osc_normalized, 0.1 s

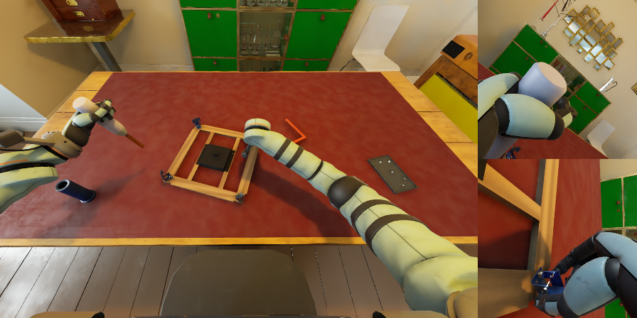R 618 -76 23, 24 -44 -86, 87 48 0, 12, tips 13 23 104, 13 57 105, 5 37 62. L 469 281 290, 34 -94 4, -94 -34 -3, 0, tips 31 -51 87, 17 -32 58, 4 -32 58. Base. Head 0 46. Camera 169 2 539, 55 0 -84, 0 -100 0

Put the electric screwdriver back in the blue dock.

[0.000, 0.000, 0.000, 0.000, 0.000, 0.000, 0.83, 0.000, -0.010, 0.000, 0.000, -0.006, 0.000, 0.000, 0.000, 0.000, 0.000, 0.000, 0.000, 0.000, 0.000, 0.000, 1.00, 0.000, 0.000, 0.000, 0.000, 0.000, 0.000, 0.000, 0.000, 0.000, 0.000, 0.000, 0.000, 0.000, 0.000]
